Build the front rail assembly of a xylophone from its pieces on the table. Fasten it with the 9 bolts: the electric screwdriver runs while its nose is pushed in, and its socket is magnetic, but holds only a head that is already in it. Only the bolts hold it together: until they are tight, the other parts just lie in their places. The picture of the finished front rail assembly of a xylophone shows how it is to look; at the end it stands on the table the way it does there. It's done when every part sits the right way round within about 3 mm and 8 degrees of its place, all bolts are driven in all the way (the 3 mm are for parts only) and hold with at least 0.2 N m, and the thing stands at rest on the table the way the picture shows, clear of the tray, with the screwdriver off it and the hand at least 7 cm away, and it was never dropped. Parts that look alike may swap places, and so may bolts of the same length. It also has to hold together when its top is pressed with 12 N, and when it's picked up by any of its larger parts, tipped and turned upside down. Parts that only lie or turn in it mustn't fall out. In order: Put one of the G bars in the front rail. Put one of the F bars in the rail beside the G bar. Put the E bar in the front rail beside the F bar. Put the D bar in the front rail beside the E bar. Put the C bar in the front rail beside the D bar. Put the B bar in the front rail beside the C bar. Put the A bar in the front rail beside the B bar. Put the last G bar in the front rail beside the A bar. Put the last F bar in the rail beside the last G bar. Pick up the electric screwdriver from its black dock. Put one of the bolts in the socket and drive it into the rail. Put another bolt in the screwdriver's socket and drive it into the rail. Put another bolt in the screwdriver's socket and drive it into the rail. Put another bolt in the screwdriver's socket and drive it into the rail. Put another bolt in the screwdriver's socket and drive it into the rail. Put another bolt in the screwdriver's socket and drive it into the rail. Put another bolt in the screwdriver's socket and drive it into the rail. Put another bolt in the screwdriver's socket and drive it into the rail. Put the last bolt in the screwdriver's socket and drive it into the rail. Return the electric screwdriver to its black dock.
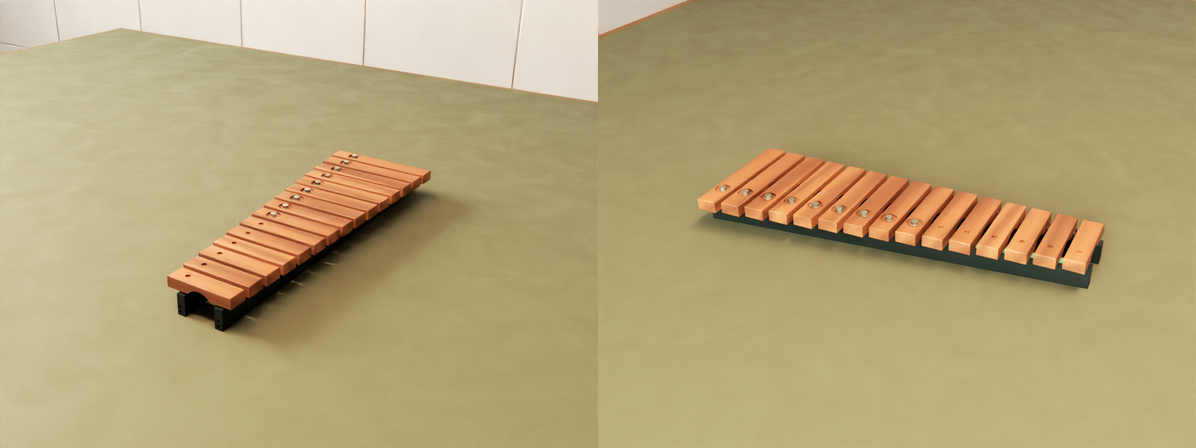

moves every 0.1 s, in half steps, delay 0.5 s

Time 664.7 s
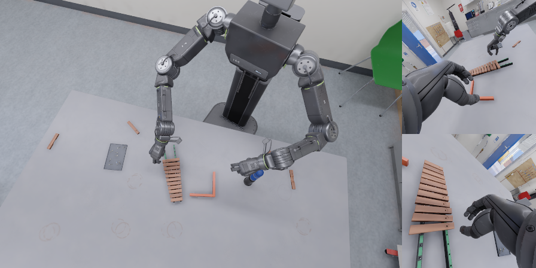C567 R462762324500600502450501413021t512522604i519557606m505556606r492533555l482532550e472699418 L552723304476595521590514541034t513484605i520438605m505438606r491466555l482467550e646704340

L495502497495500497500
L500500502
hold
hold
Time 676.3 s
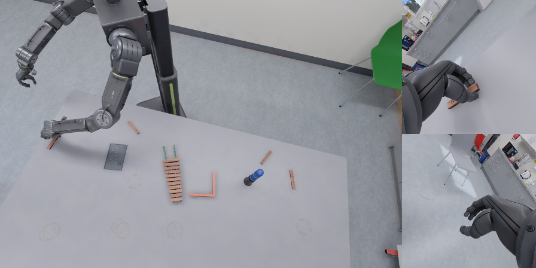C567 R267762433501600501410501457021t512522604i519557606m505556606r492533555l482532550e328699504 L311779360500600500597500474017t513478606i520448606m505448606r491466555l482467550e405717359

Li499507497r500500497
Lt502483494m499509496l501500498
Li499508496r500500498l500500498
Li498508497r500500498l500500498
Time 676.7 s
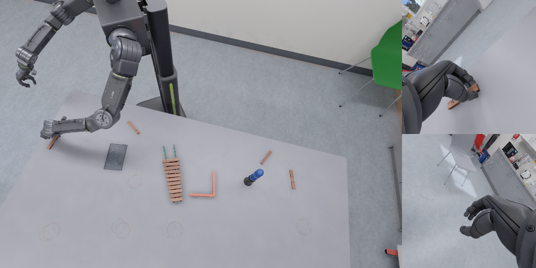C567 R267762433501600501410501457021t512522604i519557606m505556606r492533555l482532550e328699504 L311779360500600500597500474013t513477605i520452606m505450606r491466555l482467550e405717359

Lr500500498l500500498
Lr500500498l500500498
Lr500500498
Lr500499498l500499498
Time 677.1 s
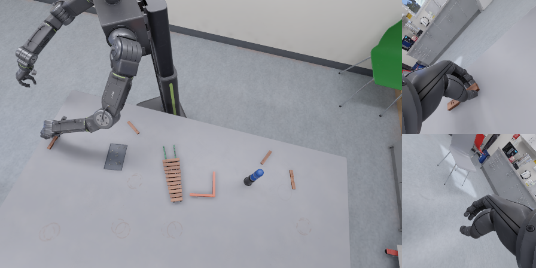C567 R267762433501600501410501457021t512522604i519557606m505556606r492533555l482532550e328699504 L311779360500600500597500474011t513474605i520451606m505450606r491466553l483467548e405717359

Li499509497r500499498
Lt501484495
Lr500499499l500499499
Lr500499499
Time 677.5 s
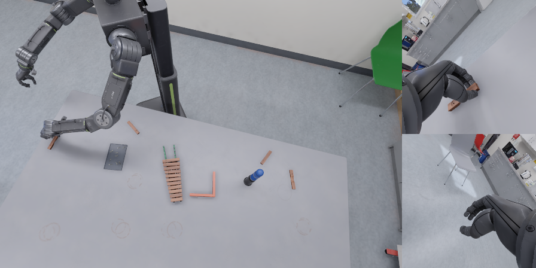C567 R267762433501600501410501457021t512522604i519557606m505556606r492533555l482532550e328699504 L311779360500600500597500474011t513474605i520450606m505450606r491466550l483467545e405717359

hold
L502496501r500499499
L502480501
L503462503500498500500
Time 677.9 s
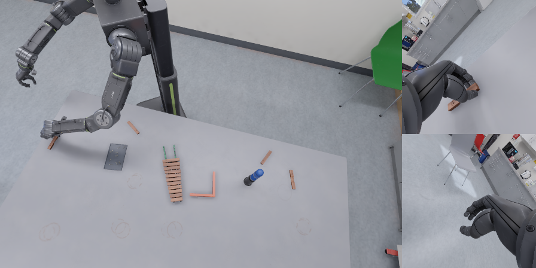C567 R267762433501600501410501457021t512522604i519557606m505556606r492533555l482532550e328699504 L311779360500600500597500474011t513474605i520451606m505450606r491465548l482466543e405717359

L501456512500486500500
L501462520502472500500
L501484529500462502500
L503506528500460502500
L501524520500470502500
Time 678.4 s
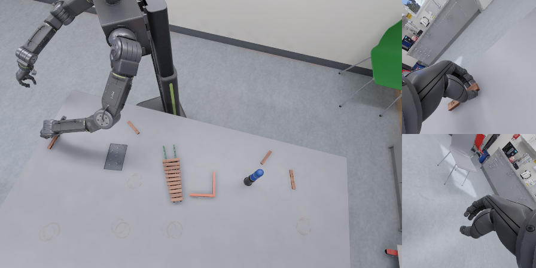C567 R267762433501600501410501457021t512522604i519557606m505556606r492533555l482532550e328699504 L311778360500600500597500474011t513475605i520451606m505450606r492464547l482465543e405716359

L501534512
L501532504
L502524501t500487497i498506498m500506498
Lt500496499i499502499m500502499
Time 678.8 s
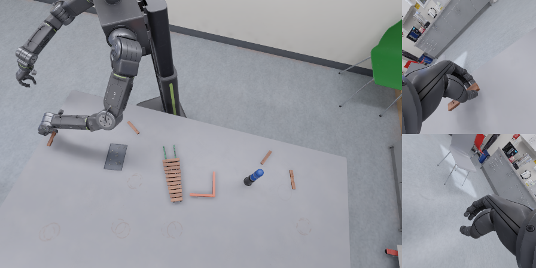C567 R267762433501600501410501457021t512522604i519557606m505556606r492533555l482532550e328699504 L311773364500600500599500490011t513475605i520451606m505450606r492464547l482465543e408717358

Lt500501500i500499500m500499500
L502500501i501499500m500499500
Lt500501500i501498500m500498500
Lt500502500i500497500m500497500
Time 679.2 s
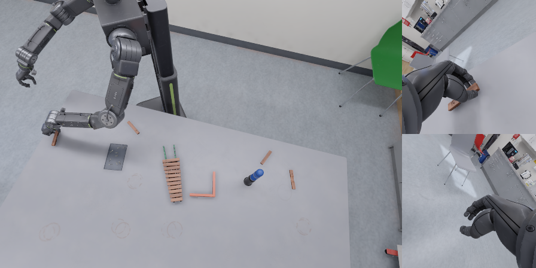C567 R267762433501600501410501457021t512522604i519557606m505556606r492533555l482532550e328699504 L311777366499600501600501500011t513475605i520451606m505450606r492464547l482465543e409720362

Lt500504500i500494500m500495500r500501501l500500501
Lt500502500r500500503l500502502
Lt500500499i500497500r500501504l500501504
Lt500498499m500499499r500503504l500501503
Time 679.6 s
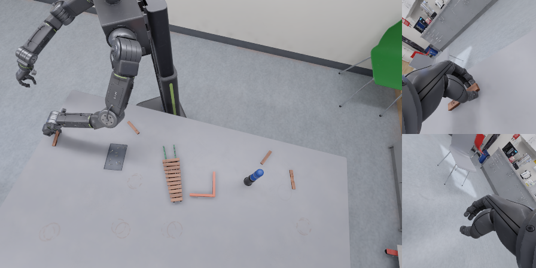C567 R267762433501600501410501457021t512522604i519557606m505556606r492533555l482532550e328699504 L311779366499600501600501500015t513477605i520449606m505449606r492464547l482465543e408721363

Lt500500499i499499499m500499499r500502505
Lt500506500i499494500m500493500l500501504
Lr500499503
Lm500495500r500500502
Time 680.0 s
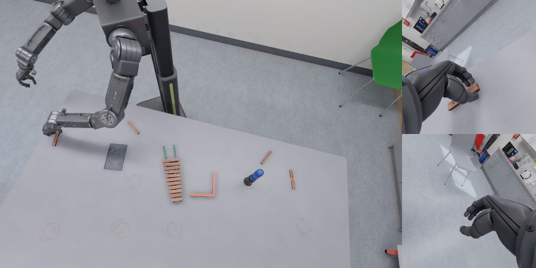C567 R267762433501600501410501457021t512522604i519557606m505556606r492533555l482532550e328699504 L311779366499600501600501500022t513479605i521445606m505445606r492464548l482466544e408721363

Lt500502500r500500501
hold
hold
hold
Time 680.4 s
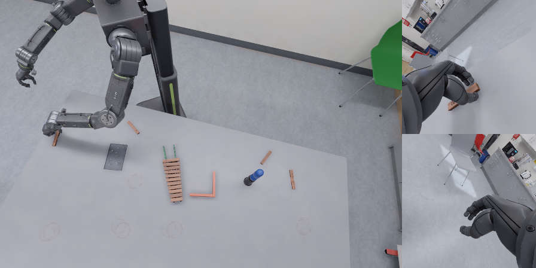C567 R267762433501600501410501457021t512522604i519557606m505556606r492533555l482532550e328699504 L311779366499600501600501500027t513481604i520441605m505441605r492467554l482467548e408721363

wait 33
L502496500
L502482501
L501464498
L502448483
L501440465
L500452436
L499468418
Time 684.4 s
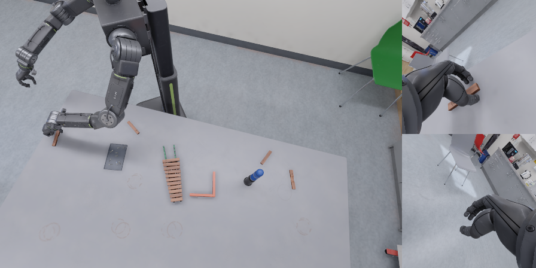C567 R267762433501600501410501457021t512522604i519557606m505556606r492533555l482532550e328699504 L311779366499600501600501500033t513484604i520438606m505437605r492466555l482468550e408721363

L499486418
L500494434
L502498460
L502496483
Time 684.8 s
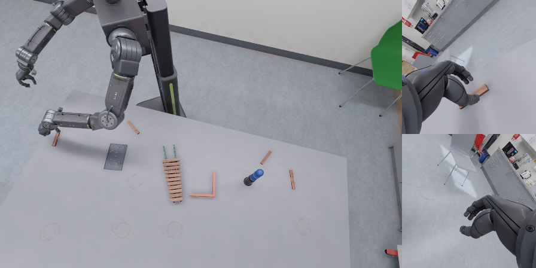C567 R267762433501600501410501457021t512522604i519557606m505556606r492533555l482532550e328699504 L311771362499600500600501500033t513484604i520438606m505437605r492466555l482468550e409719360

hold
hold
hold
hold
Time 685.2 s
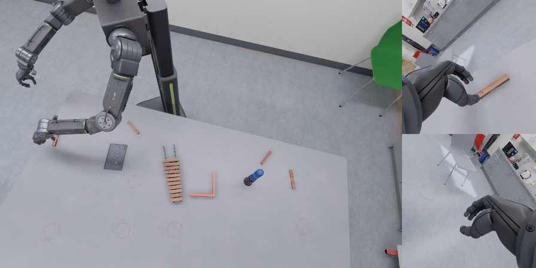C567 R267762433501600501410501457021t512522604i519557606m505556606r492533555l482532550e328699504 L311768349499600501600501500033t513484604i520438606m505437605r492466555l482468550e408715355

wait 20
L502502501
L502516501500502500500
L505532503
L504544501500504500500
L504548501
L502544501
